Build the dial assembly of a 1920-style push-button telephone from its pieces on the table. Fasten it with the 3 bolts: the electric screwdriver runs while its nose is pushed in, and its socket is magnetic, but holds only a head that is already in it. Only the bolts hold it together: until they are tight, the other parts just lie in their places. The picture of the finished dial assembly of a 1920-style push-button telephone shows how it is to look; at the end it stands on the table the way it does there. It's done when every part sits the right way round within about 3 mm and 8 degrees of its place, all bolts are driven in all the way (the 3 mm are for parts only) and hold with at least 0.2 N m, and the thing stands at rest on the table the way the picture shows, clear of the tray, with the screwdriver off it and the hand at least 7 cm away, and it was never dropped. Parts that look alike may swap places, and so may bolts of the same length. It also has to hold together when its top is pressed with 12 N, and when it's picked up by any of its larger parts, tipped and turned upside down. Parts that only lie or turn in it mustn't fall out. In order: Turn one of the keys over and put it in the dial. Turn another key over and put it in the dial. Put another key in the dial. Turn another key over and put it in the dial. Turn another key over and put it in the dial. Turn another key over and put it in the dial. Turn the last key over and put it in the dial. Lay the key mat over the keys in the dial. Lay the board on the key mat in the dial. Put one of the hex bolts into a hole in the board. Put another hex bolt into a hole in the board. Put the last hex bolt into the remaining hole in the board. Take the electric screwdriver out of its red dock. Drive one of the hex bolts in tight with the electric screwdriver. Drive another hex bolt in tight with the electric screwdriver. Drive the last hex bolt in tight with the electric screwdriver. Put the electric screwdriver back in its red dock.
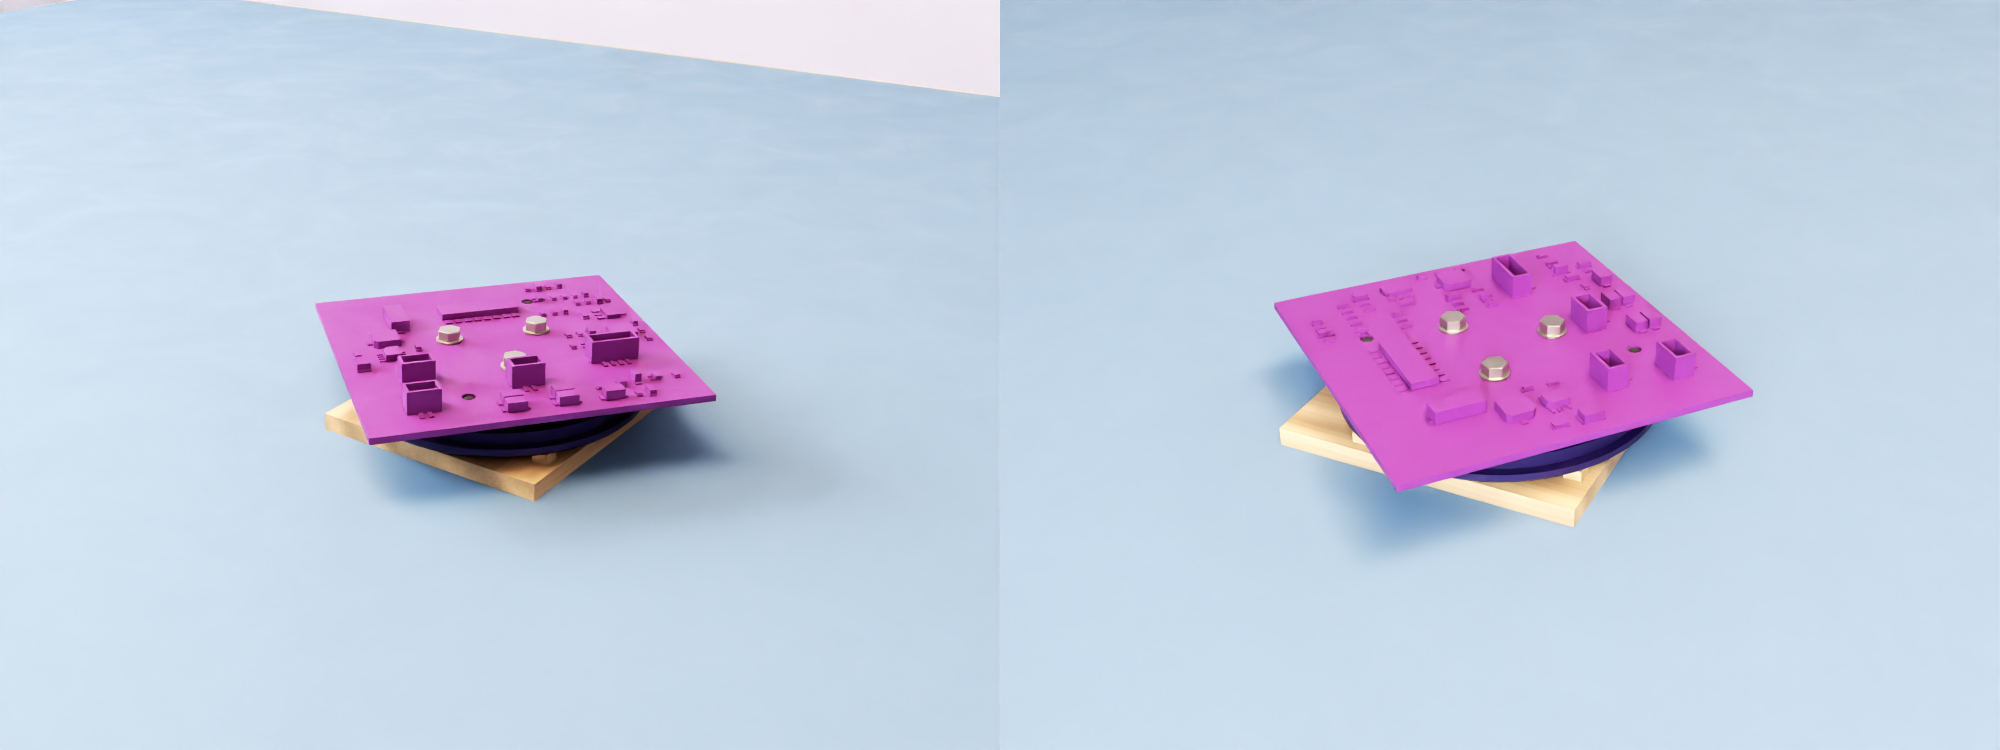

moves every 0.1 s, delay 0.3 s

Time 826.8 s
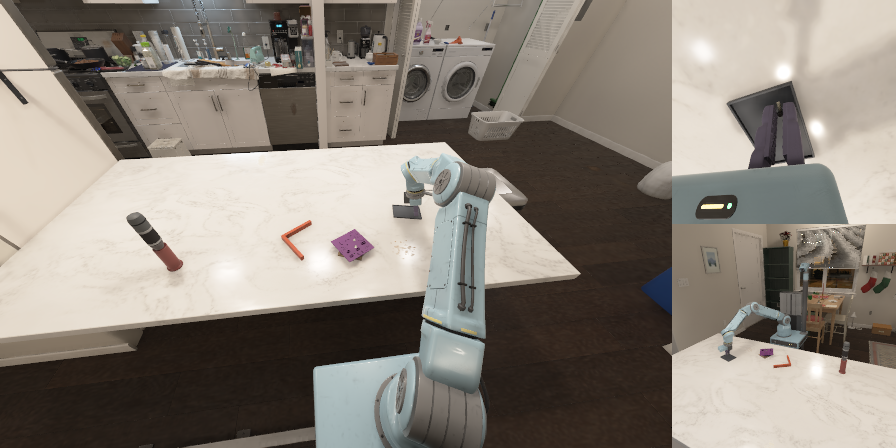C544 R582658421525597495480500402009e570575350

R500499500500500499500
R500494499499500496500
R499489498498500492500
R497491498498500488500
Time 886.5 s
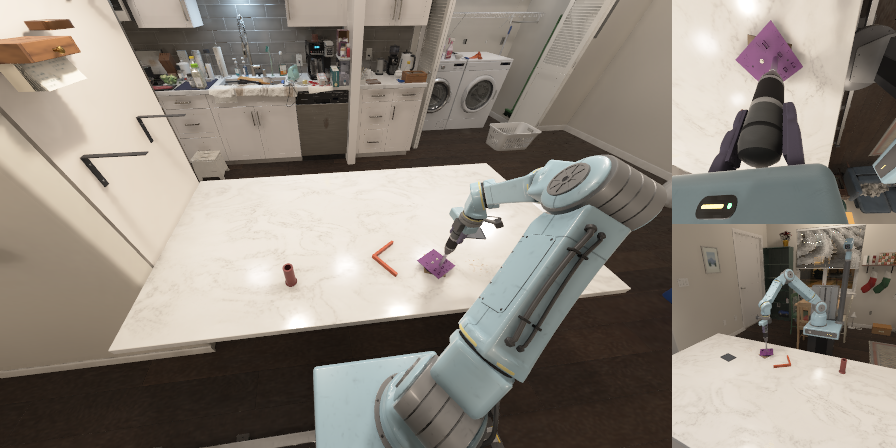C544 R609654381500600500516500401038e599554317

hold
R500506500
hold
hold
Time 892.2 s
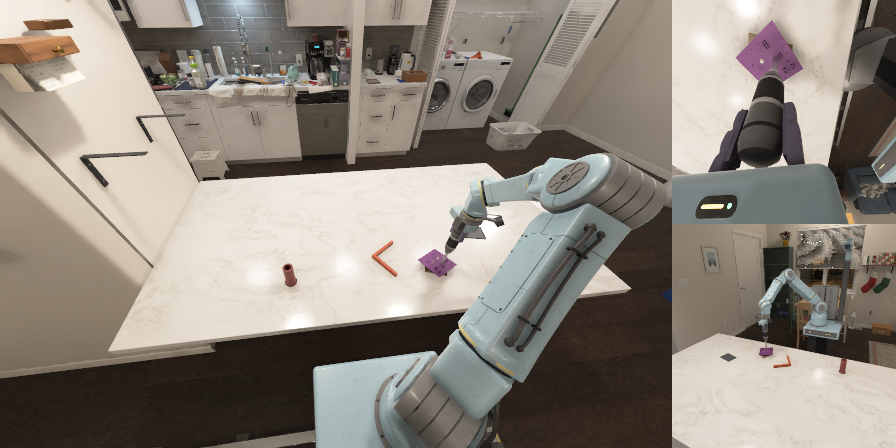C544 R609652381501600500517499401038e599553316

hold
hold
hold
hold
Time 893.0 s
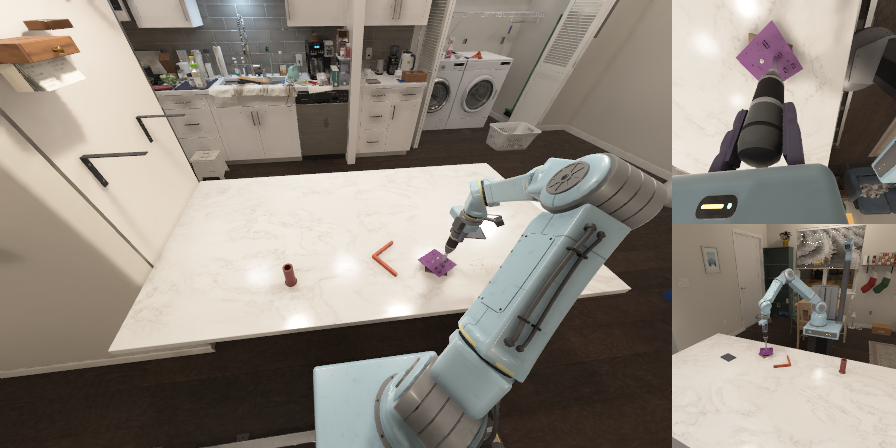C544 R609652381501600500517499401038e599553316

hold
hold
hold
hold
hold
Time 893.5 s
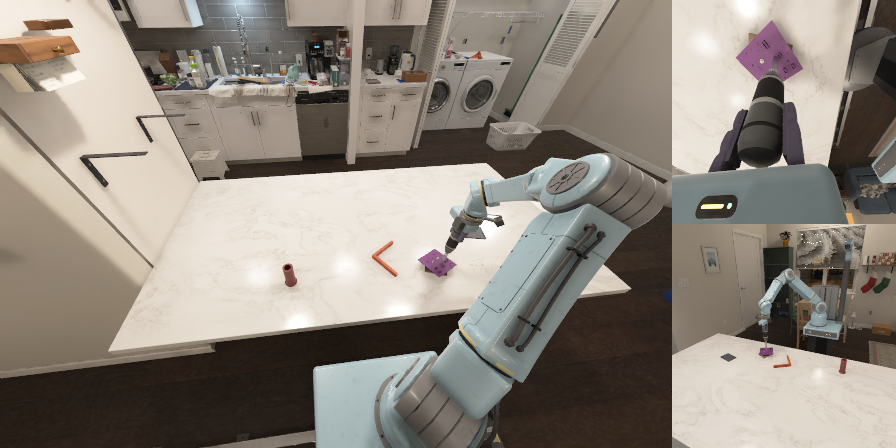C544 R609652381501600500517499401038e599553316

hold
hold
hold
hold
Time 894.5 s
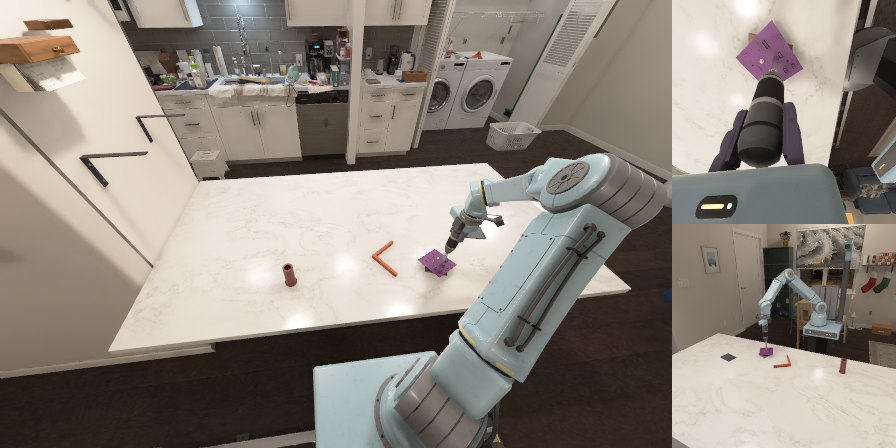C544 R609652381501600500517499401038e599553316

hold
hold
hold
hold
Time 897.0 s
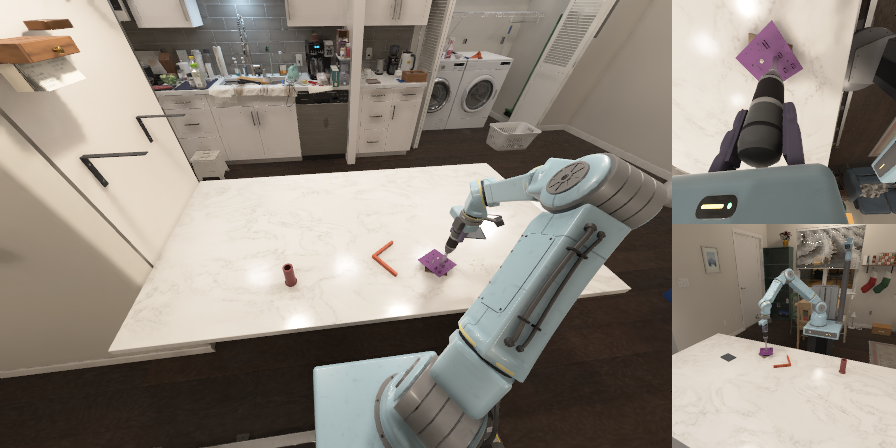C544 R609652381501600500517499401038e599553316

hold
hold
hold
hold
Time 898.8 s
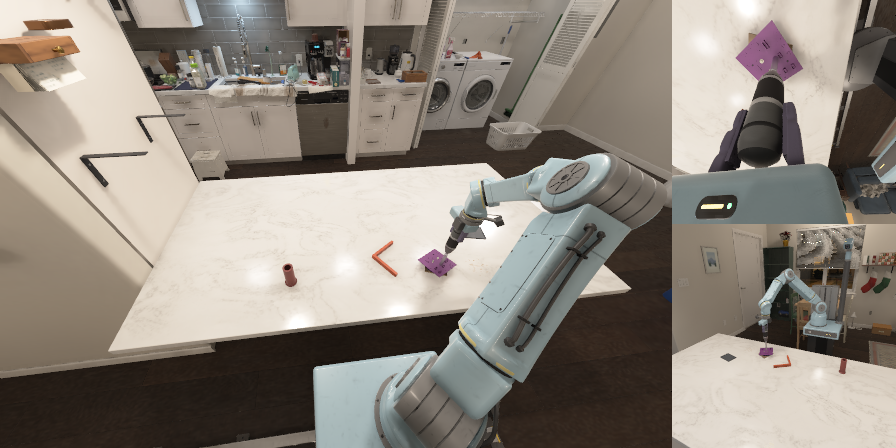C544 R609652381501600500517499401038e599553316

hold
hold
hold
hold
hold
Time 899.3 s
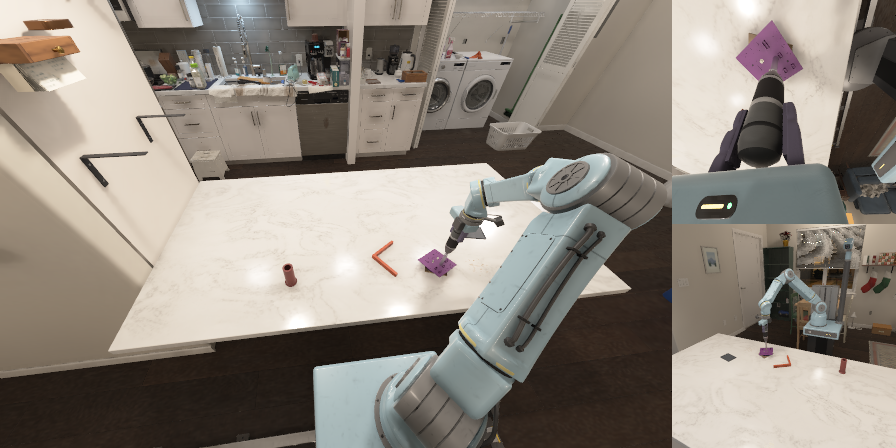C544 R609652381501600500517499401038e599553316

hold
hold
hold
hold
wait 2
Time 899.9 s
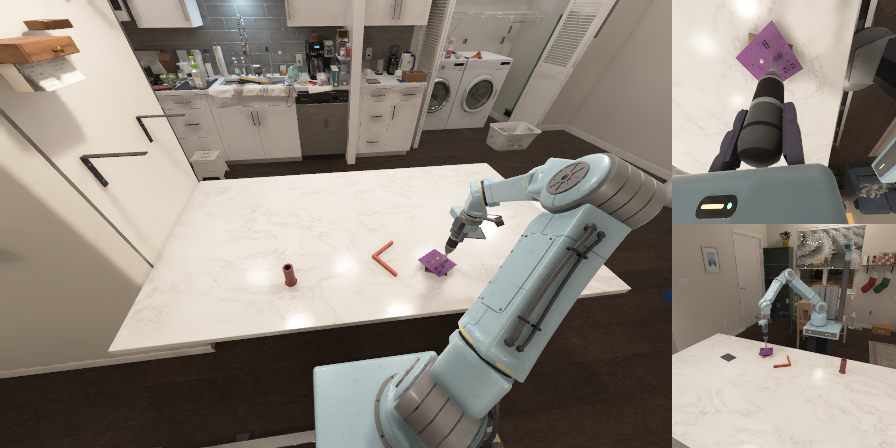C544 R609652381501600500517499401038e599553316

hold
hold
hold
hold
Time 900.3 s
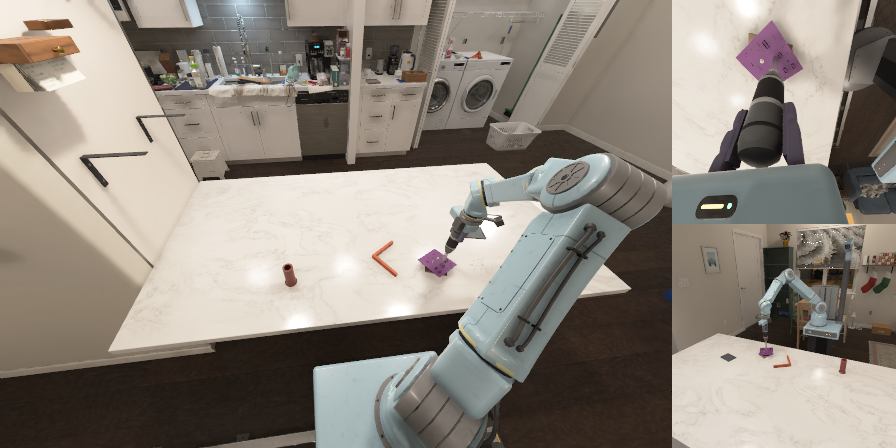C544 R609652381501600500517499401038e599553316

hold
hold
hold
hold
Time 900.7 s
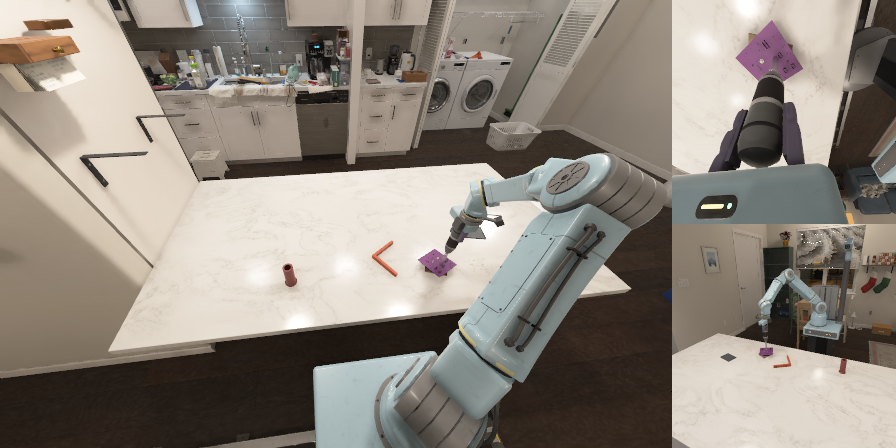C544 R609652381501600500517499401038e599553316

hold
hold
hold
hold
hold
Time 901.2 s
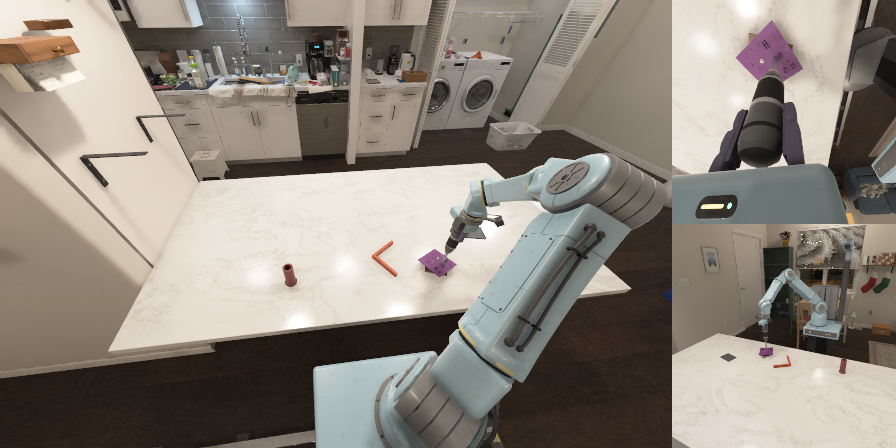C544 R609652381501600500517499401038e599553316

hold
hold
hold
hold
hold
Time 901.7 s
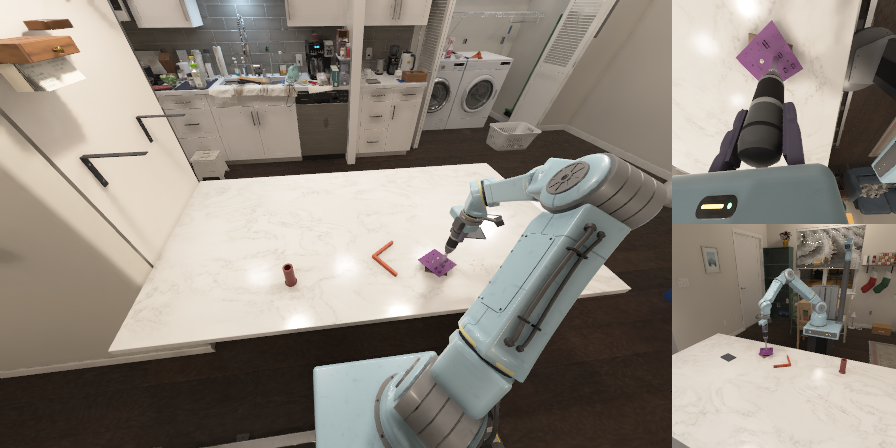C544 R609652381501600500517499401038e599553316

hold
hold
hold
hold
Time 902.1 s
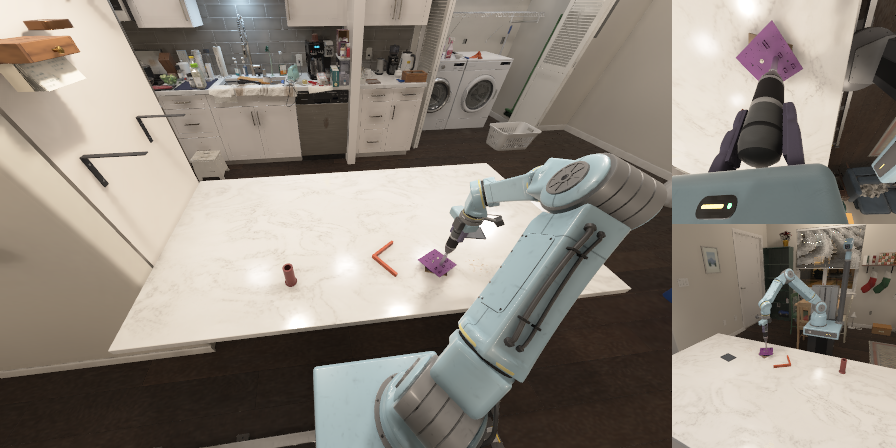C544 R609652381501600500517500401038e599553316

hold
hold
hold
hold
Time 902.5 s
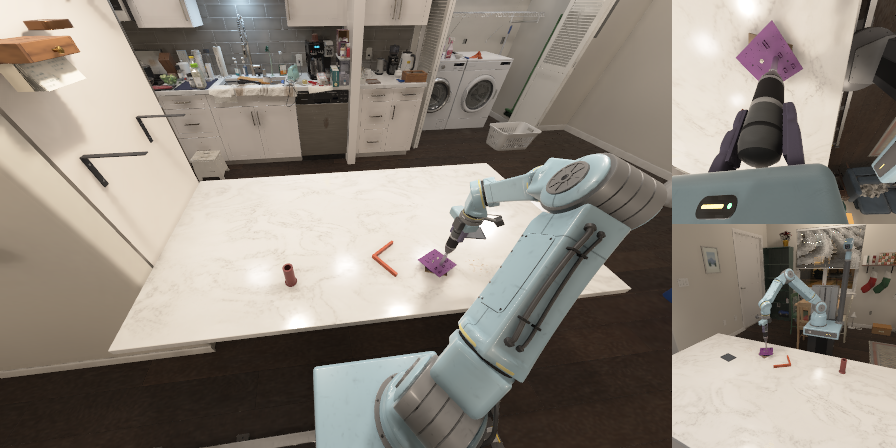C544 R609652381501600500517499401038e599553316

hold
hold
hold
hold
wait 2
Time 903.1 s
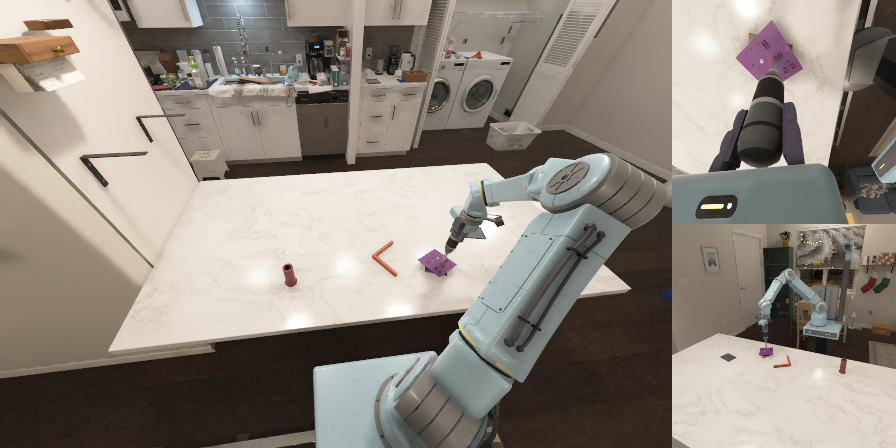C544 R609652381501600500517499401038e599553316

hold
hold
hold
hold
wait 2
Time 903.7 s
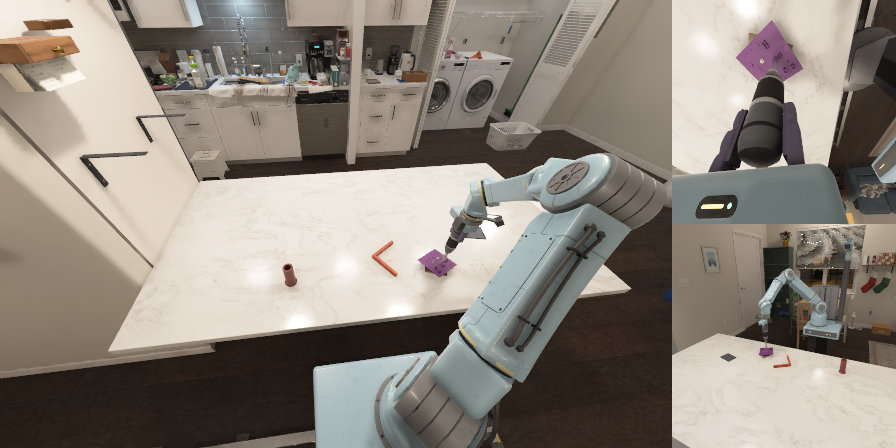C544 R609652381501600500517499401038e599553316

hold
hold
hold
R500498500
R500499500
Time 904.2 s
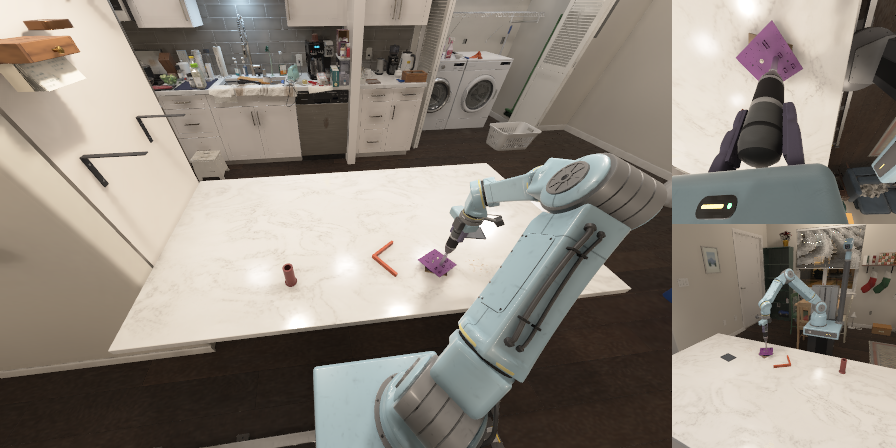C544 R609652381501600500517499401038e599553316

R500499500
R500499500
R500500500
hold
R500499500
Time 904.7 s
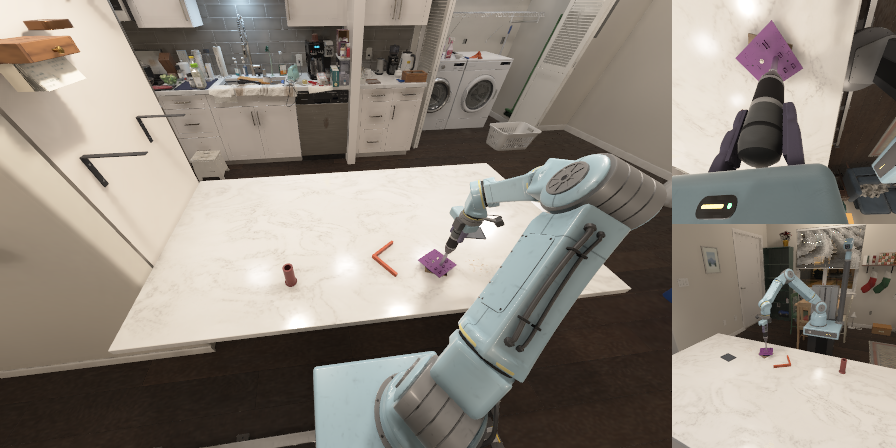C544 R609653381501600500517499401038e599554316

R500499500
R499500500
R499500500
R499499500
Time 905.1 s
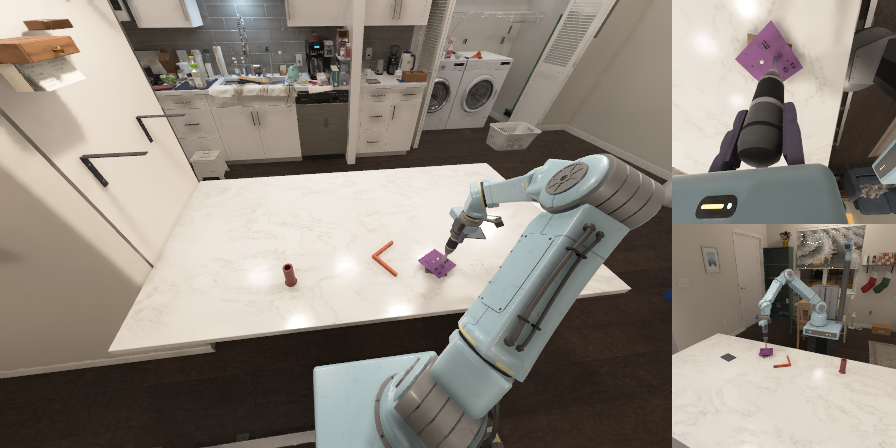C544 R609653381501600500517499401038e599554317

R500499500
hold
hold
hold
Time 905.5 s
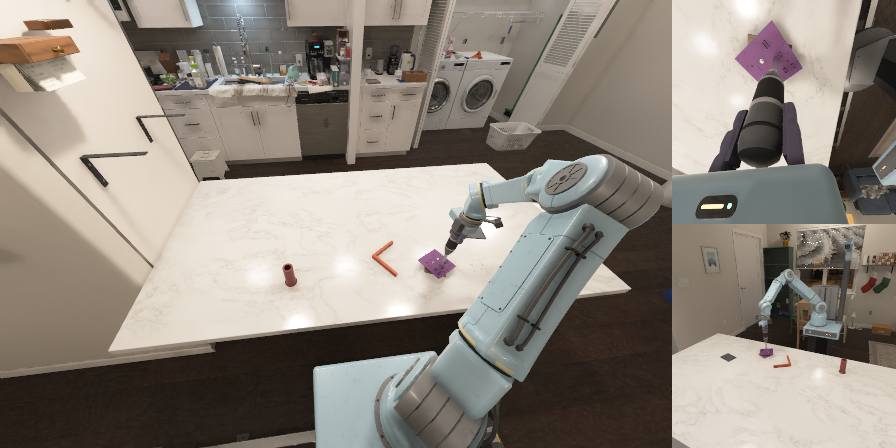C544 R609654381501600500517499401038e599554317

hold
hold
hold
hold
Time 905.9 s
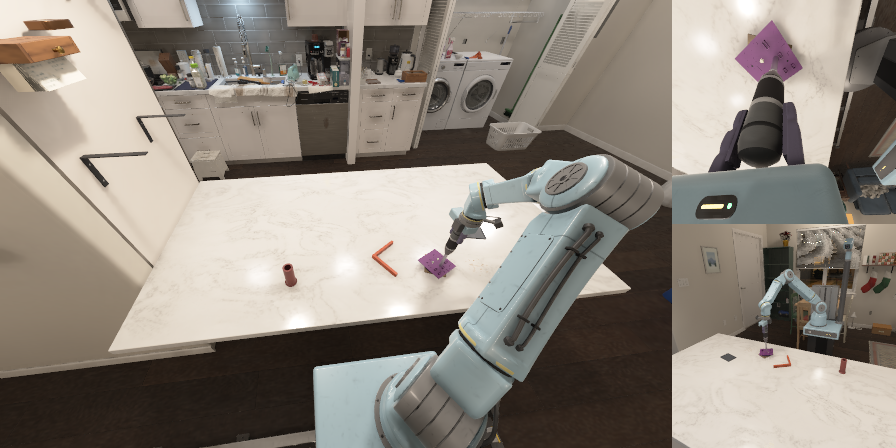C544 R609654381501600500517500401038e599554317

hold
hold
hold
hold
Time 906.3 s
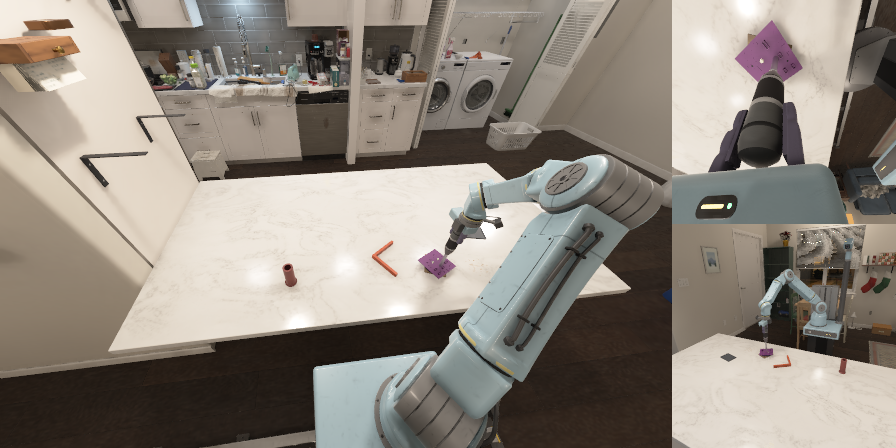C544 R609654381501600500517500401038e599554317

hold
hold
hold
hold
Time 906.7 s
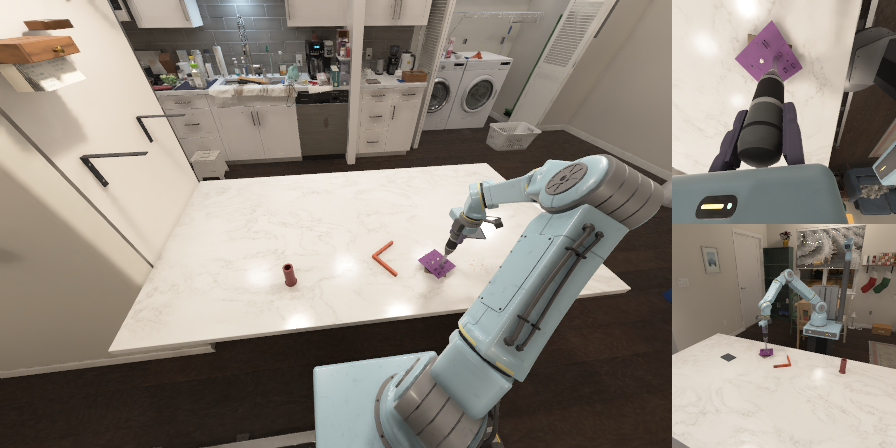C544 R609654381501600500517500401038e599554317

hold
hold
hold
hold
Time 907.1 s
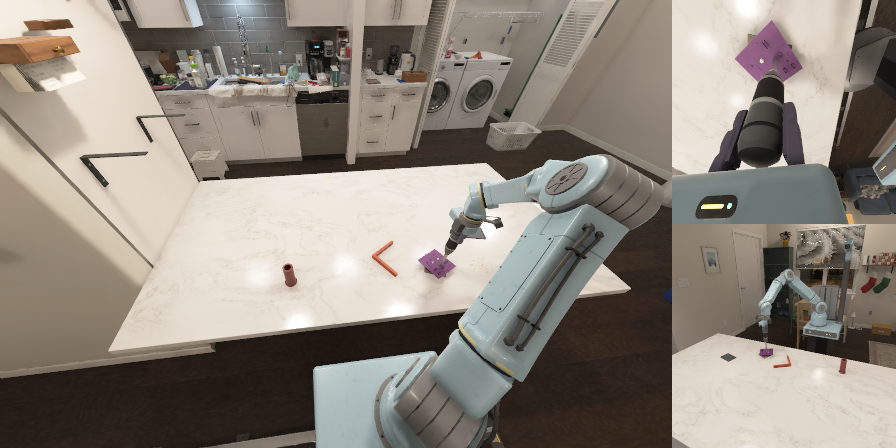C544 R609654381501600500517500401038e599554317

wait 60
R499500500
R499501501
R499501503499500500500
R499501505498500500500
R499501507496500500500
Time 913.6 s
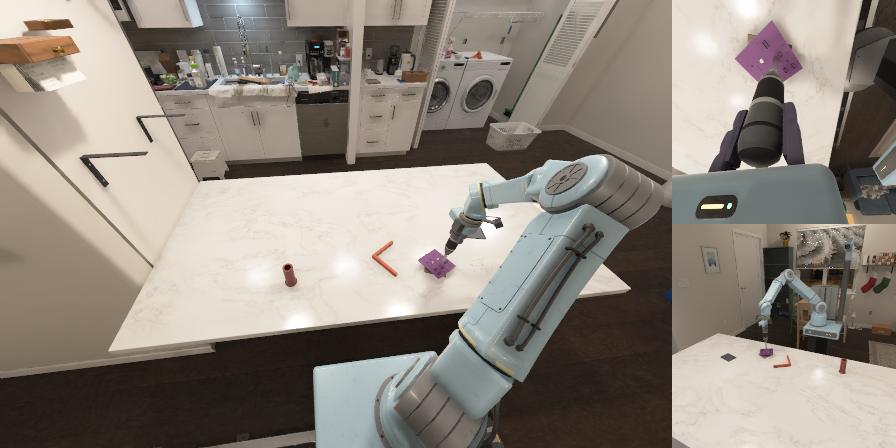C544 R609654382501600500517500401038e599554317

R500501508495500500500
R500502508495500500500
R499502508495500500500
R498501509495500499500
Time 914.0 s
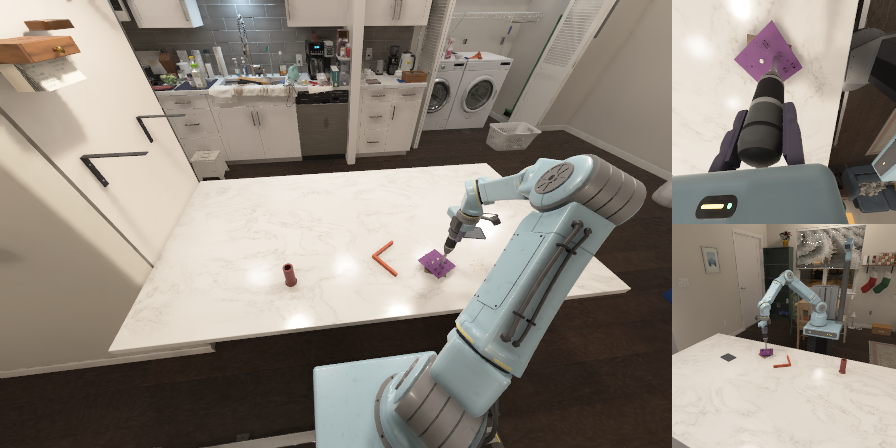C544 R609654384502600493516492402038e597557322

R498502509495500499500
R498502509495500500500
R498502508495500500500
hold
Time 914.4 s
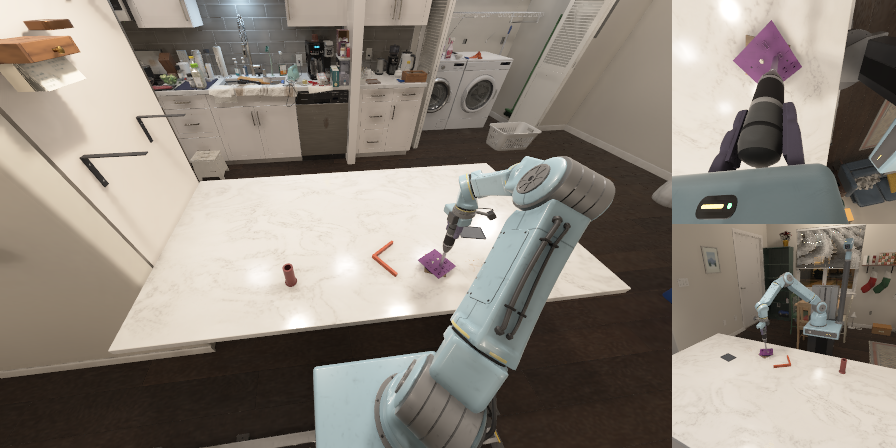C544 R608654388504599484516484403038e595561328

hold
R500501500
hold
hold
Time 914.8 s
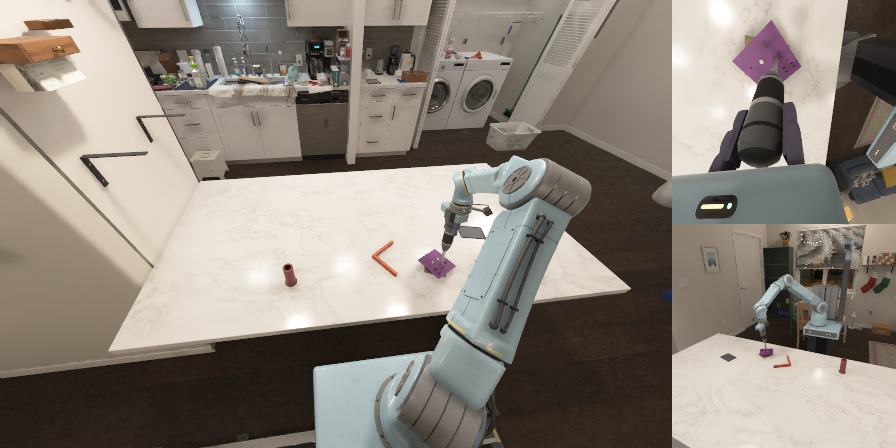C544 R607654390505598480516479403038e593563331

hold
hold
hold
hold
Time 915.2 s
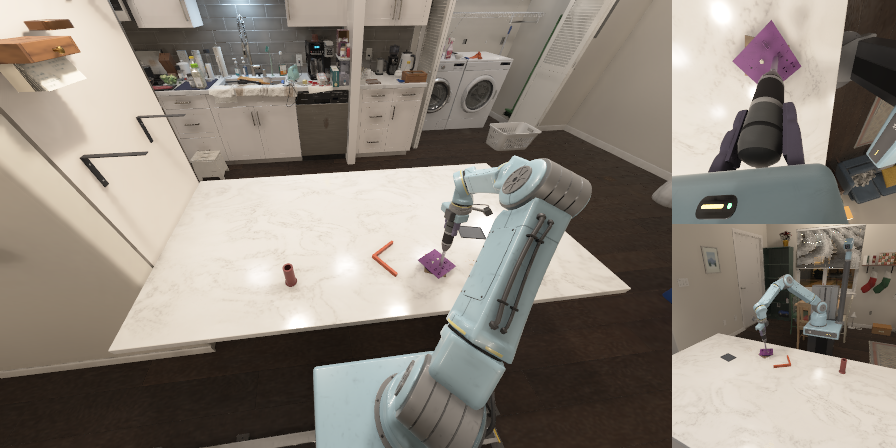C544 R607654390505598480516479404038e593563331

hold
hold
hold
hold
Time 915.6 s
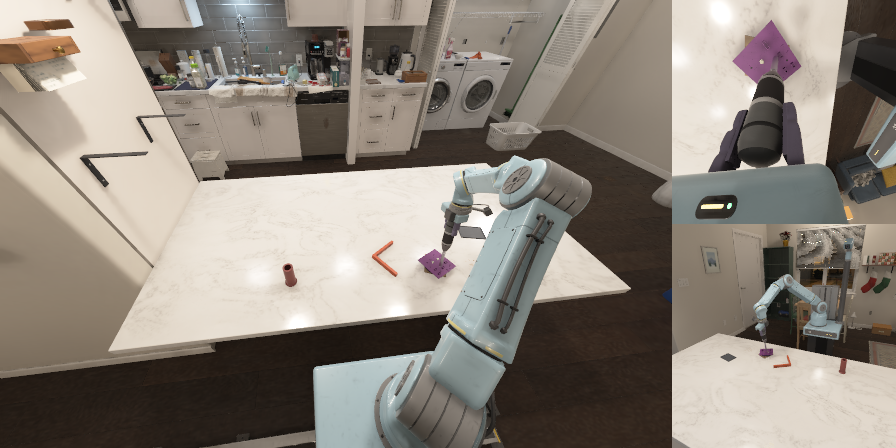C544 R607654390505598480516479404038e593563331

hold
hold
hold
hold
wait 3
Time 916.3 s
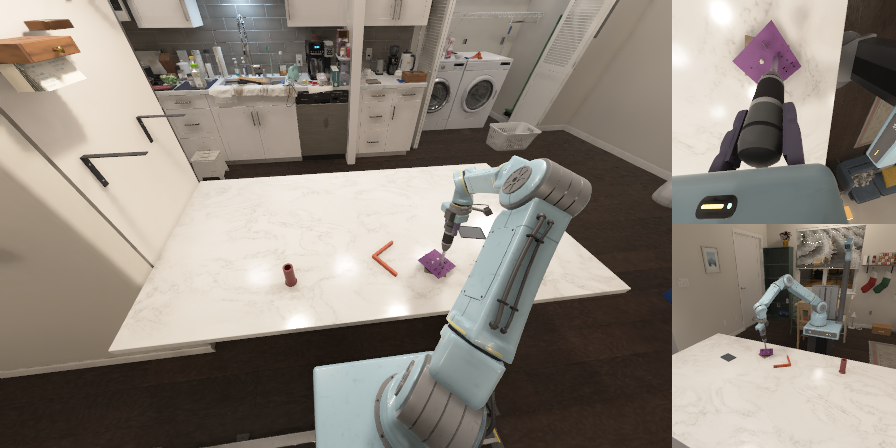C544 R607654390505598480516479404038e593563331

hold
hold
hold
hold
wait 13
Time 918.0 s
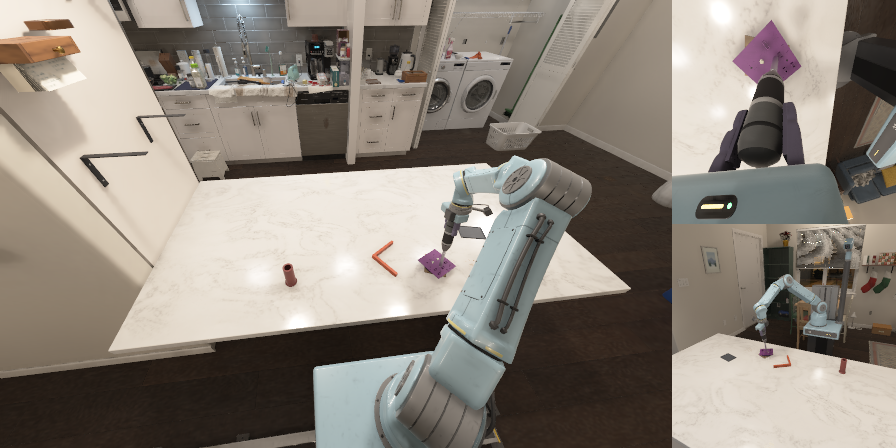C544 R607654390505598480516479404038e593563331

hold
hold
hold
hold
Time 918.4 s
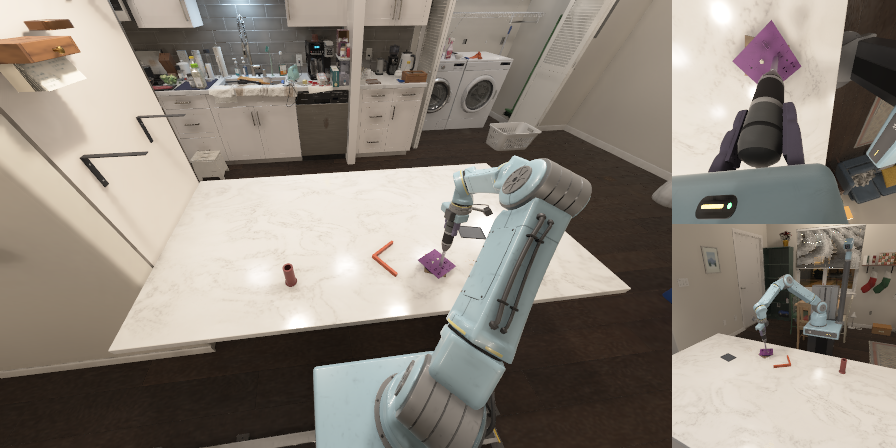C544 R607654390505598480516479404038e593563331

hold
hold
hold
hold
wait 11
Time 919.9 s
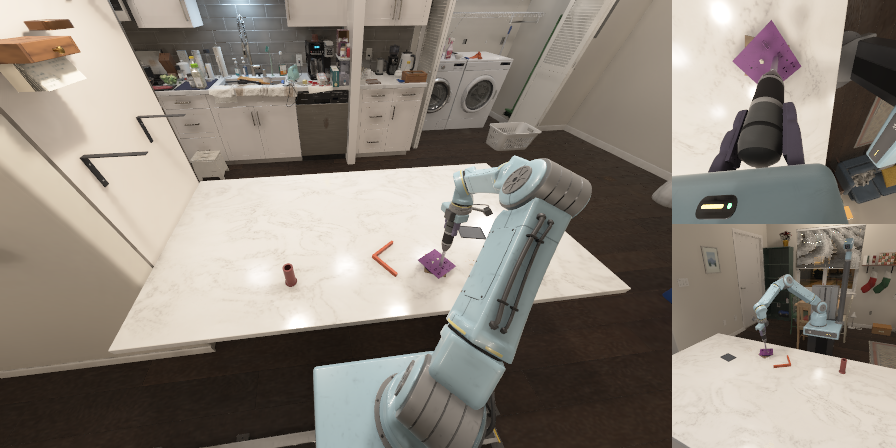C544 R607654390505598480516479404038e593563331

hold
hold
hold
hold
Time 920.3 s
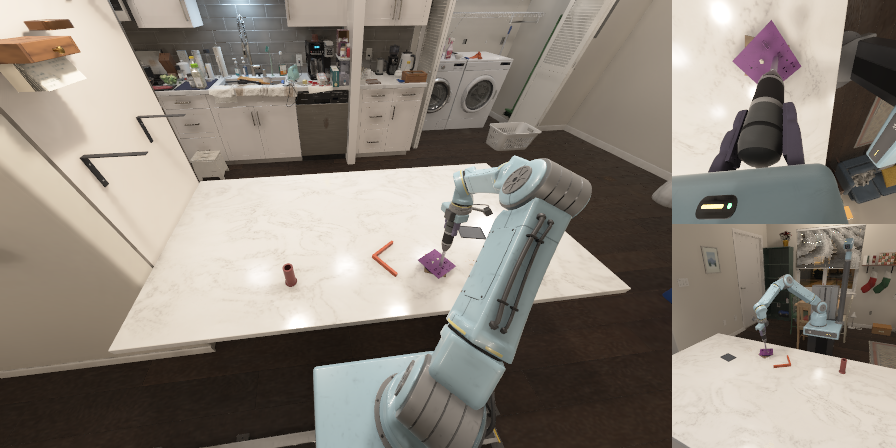C544 R607654390505598480516479404038e593563331

hold
hold
hold
hold
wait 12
